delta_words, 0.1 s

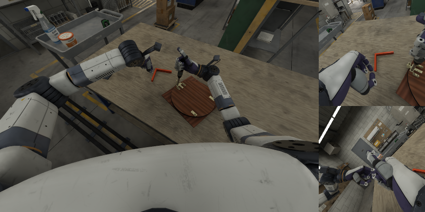R 73 383 469, -90 -9 -42, -40 -17 90, 0, tips 68 94 80, 22 37 67, 6 32 59, -11 29 56, -27 36 68. L -41 427 477, 33 94 4, 13 0 -99, 0, tips 17 -37 107, 18 -57 108, 6 -43 74, -10 -40 66, -21 -39 59. Base. Camera 607, 0 87 50, 100 0 0

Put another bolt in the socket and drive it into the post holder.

R down 5t496502500i500500497m499504497r499502496l500501497 L right 0t500500500i500500500m500500500l500500500 B500500500
